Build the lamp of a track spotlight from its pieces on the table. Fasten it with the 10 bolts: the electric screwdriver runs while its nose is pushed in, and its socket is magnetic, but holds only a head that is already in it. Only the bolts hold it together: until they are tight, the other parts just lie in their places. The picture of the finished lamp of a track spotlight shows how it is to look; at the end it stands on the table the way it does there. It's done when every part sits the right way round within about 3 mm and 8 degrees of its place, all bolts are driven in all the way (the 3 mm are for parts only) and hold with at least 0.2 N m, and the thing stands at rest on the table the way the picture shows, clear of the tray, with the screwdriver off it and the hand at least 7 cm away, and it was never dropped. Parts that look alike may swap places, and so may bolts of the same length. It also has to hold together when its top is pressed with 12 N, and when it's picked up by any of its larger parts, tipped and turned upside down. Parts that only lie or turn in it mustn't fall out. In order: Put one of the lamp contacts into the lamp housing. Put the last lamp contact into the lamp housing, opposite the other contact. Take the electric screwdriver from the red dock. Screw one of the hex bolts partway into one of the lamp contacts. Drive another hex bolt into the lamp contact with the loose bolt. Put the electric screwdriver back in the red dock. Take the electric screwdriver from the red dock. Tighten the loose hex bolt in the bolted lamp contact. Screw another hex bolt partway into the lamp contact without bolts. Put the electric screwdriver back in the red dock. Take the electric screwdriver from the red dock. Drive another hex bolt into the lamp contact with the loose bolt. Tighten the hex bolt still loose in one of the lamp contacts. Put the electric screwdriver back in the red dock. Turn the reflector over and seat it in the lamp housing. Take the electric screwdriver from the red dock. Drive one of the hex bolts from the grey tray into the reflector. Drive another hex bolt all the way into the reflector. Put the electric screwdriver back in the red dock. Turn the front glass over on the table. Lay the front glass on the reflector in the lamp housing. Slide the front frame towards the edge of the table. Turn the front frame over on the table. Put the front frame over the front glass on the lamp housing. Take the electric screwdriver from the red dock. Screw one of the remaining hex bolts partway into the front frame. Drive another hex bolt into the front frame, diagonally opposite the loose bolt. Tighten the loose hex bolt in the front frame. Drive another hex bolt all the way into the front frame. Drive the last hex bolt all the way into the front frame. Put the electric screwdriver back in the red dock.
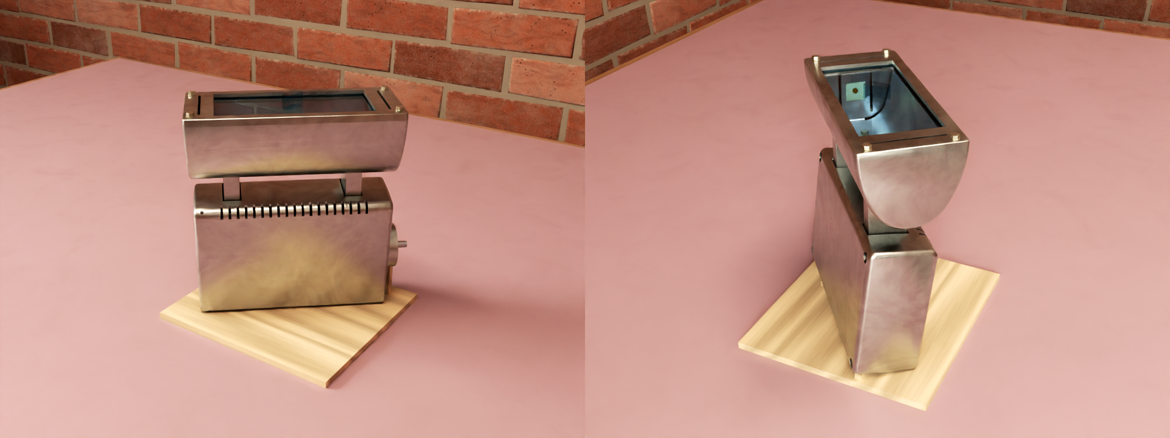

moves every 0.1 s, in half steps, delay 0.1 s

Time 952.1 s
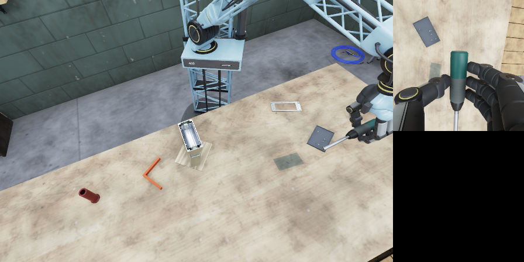C555 R633648346521597492530486406025t500474675i530523677m500523677r470523677e558558448

R563578521501534480500
R564582522502534479500m500489497
R563584523502534479500
R560584526504532480500
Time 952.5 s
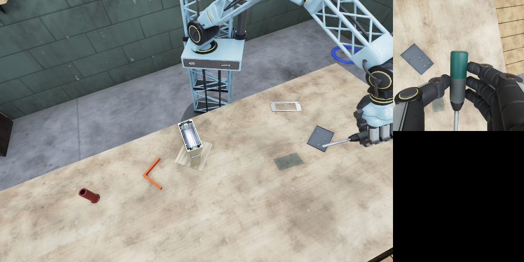C555 R647664351533594487503485401026t500474675i530523677m500523677r470523677e563561449

R557584526504532480500
R554588526503532483500
R554588526503530483500e537534504
R553588527505528482500
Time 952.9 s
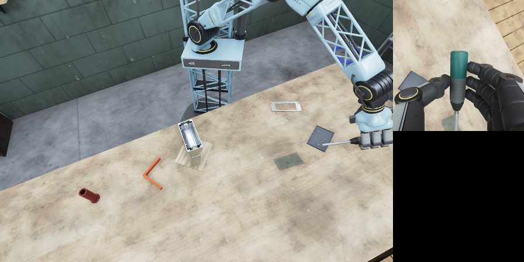C555 R661682356541589481478490403026t500474675i530523677m500523677r470523678e570568449

R547586527505526482500
R536582524503522486500
R530576521503520489500
R521568516503516492500
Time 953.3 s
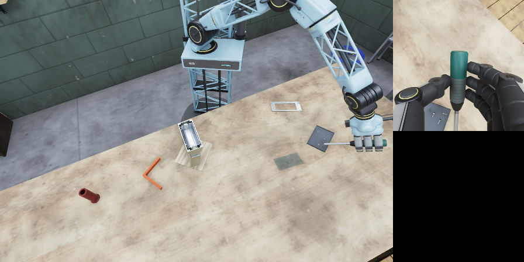C555 R671700360547585476460496408026t500474675i530523677m500523677r470523678e576576448

R509560516502510493500
R500546511500506494500
R494534508500504497500
R497520506
